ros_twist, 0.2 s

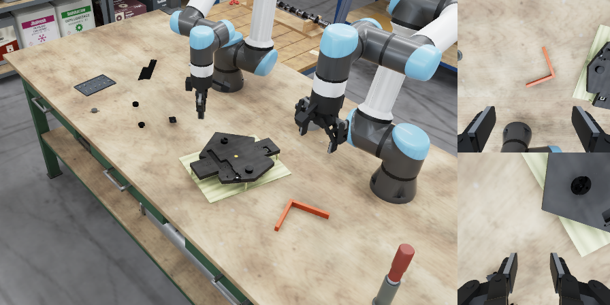R 395 -182 137, 0 1 -100, 72 70 1, 40. L 442 337 348, 0 -1 -100, 0 -100 1, 85. Camera 1241 849 1063, -53 -55 -64, -74 67 4

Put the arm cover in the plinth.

right_twist: {linear: {x: 0.028, y: -0.220, z: 0.017}, angular: {x: 0.01, y: -0.02, z: 0.93}}
right_gripper: {position: 0.046}
left_twist: {linear: {x: 0.000, y: 0.000, z: 0.000}, angular: {x: 0.00, y: 0.00, z: 0.00}}
left_gripper: {position: 0.085}
